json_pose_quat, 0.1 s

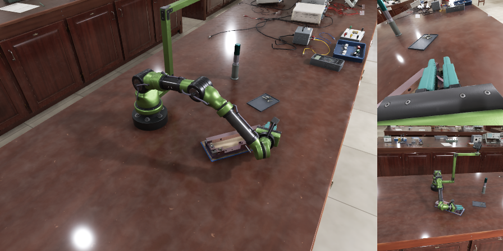R 536 155 832, -13 96 -23, 99 13 -1, 17. Camera 727 -774 1572, -42 65 -63, 85 53 -2
{"arm": {"position": [0.536, 0.155, 0.832], "rotation": [0.468, -0.520, -0.587, -0.407], "gripper": 0.017}}

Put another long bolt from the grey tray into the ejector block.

{"arm": {"position": [0.536, 0.155, 0.839]}}
